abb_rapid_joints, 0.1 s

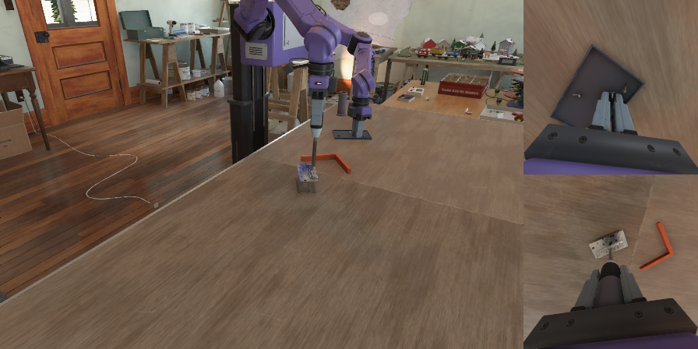R joints 139 35 -14 75 1 -67 -27, 510 -546 214, 0 0 -100, -36 93 1, 34. L joints 71 0 80 67 49 88 100, 475 -74 15, 0 1 -100, 82 -58 0, 10. Torso joints 769. Base. Camera 920 -1443 524, -50 74 -45, 83 55 0
T_ROB_R: MoveAbsJ [139.3,34.5,-14.4,74.9,0.6,-66.7,-27.1], vmax, fine, tool0;
T_ROB_R: g_MoveTo 33.9;
T_ROB_L: MoveAbsJ [70.6,0.2,80.2,67.1,49.3,88.3,99.7], vmax, fine, tool0;
T_ROB_L: g_MoveTo 10.1;
Set_torso [769.5];
Set_base [0.0,0.0,0.0];

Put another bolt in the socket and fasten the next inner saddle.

T_ROB_R: MoveAbsJ [139.5,34.4,-14.4,75.0,0.6,-66.8,-27.0], vmax, fine, tool0;
T_ROB_R: g_MoveTo 0.8;
T_ROB_L: MoveAbsJ [70.6,0.2,80.2,67.1,49.2,88.3,99.7], vmax, fine, tool0;
T_ROB_L: g_MoveTo 10.3;
